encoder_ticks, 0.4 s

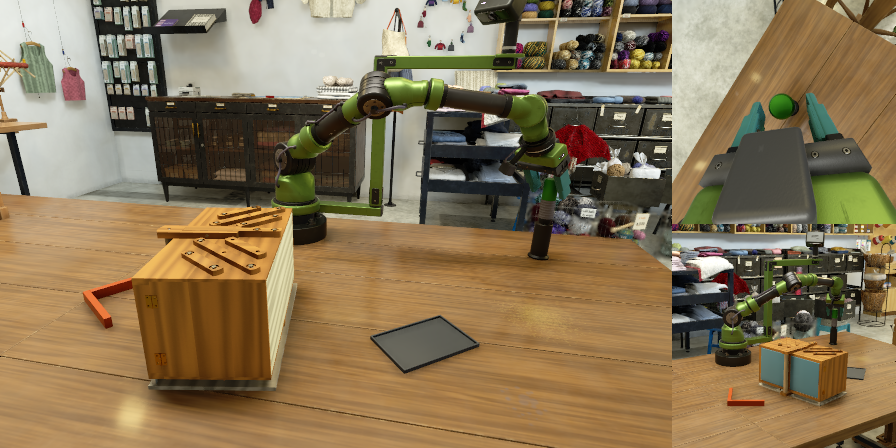R joints -53 56 55 61 -36 63 -60, 21 623 174, -41 41 -82, 73 68 -2, 60. Camera 1021 324 400, -93 -19 -33, -21 98 1
1445,2681,2669,2746,1641,2770,1362,60

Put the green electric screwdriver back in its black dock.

1459,2630,2679,2713,1644,2860,1329,60
